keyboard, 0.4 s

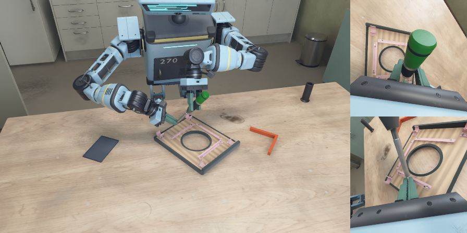R -11 784 998, 74 65 14, -8 29 -95, 2. L 74 670 948, 2 86 -51, -79 -29 -53, 31. Base. Camera 876, -1 60 80, 100 1 0

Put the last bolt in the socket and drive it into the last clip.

R> x1 L> a1 s1 k8 e13 j5 x31
